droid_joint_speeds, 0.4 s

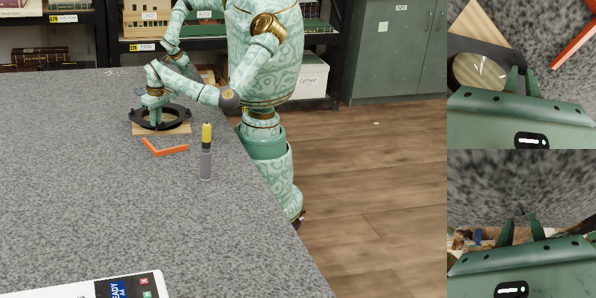R joints 85 61 -111 121 117 -111 71, 285 -329 34, -43 -26 -87, 48 -88 3, 32. L joints 50 29 -37 91 97 -136 -149, 526 236 57, 1 -1 -100, 81 58 0, 17. Torso joints 278. Base. Camera 816 2150 975, -25 -84 -47, -96 27 4

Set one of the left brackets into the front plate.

[0.00, 0.00, 0.00, 0.00, 0.00, 0.00, 0.00, 0.71, 0.00, -0.01, -0.01, 0.00, -0.01, 0.00, 0.00, 1.00, 0.000, 0.000, 0.000, 0.000]
